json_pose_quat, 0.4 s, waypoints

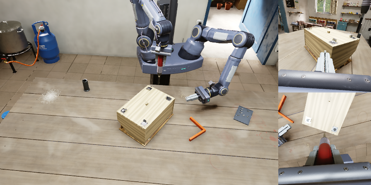R 344 -169 355, -1 1 -100, -42 -91 0, 32. L 470 -11 158, 8 -98 -15, -100 -9 0, 2. Base. Camera 1309 -476 1033, -73 14 -67, 18 98 1
{"right": {"position": [0.344, -0.169, 0.355], "rotation": [0.003, -0.977, 0.214, 0.006], "gripper": 0.032}, "left": {"position": [0.470, -0.011, 0.158], "rotation": [0.441, 0.561, -0.513, 0.478], "gripper": 0.002}, "base": [0.000, 0.000, 0.000]}

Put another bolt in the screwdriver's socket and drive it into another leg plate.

{"right": {"position": [0.403, -0.100, 0.378], "rotation": [0.004, -0.977, 0.214, 0.004], "gripper": 0.022}, "left": {"position": [0.470, -0.010, 0.158], "gripper": 0.000}}
